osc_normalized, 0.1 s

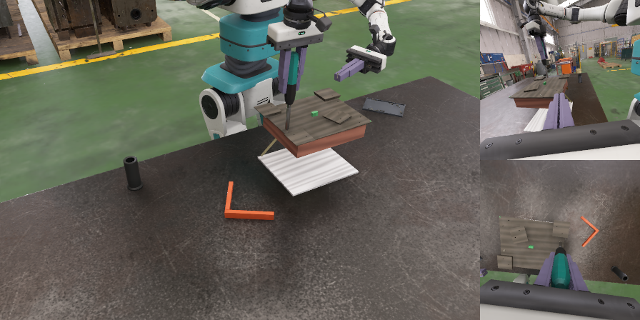R 470 -316 315, -8 2 -100, -28 -96 0, 27. L 399 11 214, 0 -99 -14, -100 0 0, 2. Base. Camera 1111 -1067 802, -60 54 -59, 67 74 0

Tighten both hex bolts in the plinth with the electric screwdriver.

[0.003, 0.001, -0.013, 0.000, 0.000, 0.000, 1.00, 0.000, 0.000, 0.000, 0.000, 0.000, 0.000, 1.00, 0.000, 0.000, 0.000]
